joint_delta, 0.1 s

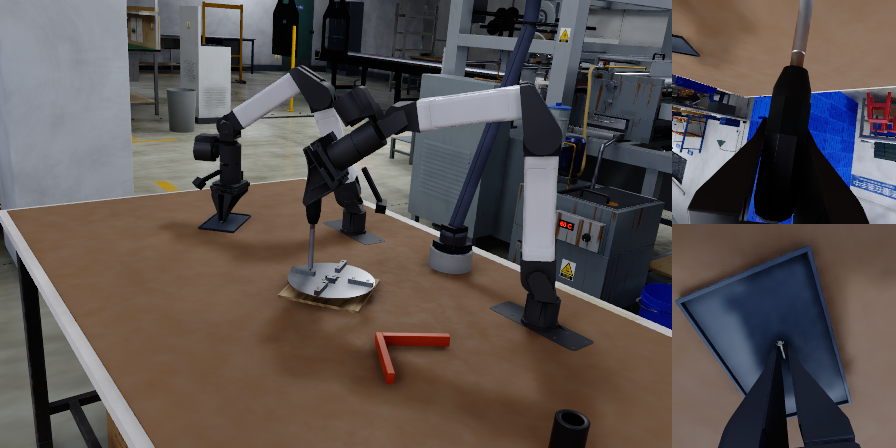R joints -43 19 107 54 91 102, 344 -507 15, -1 -1 -100, 58 -81 0, 9. L joints 51 7 96 24 91 1, 361 -67 187, 52 -61 -60, 76 65 1, 29. Camera 1032 922 531, -57 -76 -31, -81 58 6

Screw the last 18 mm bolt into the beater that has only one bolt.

R500500500500500500501 L500500500500500500489
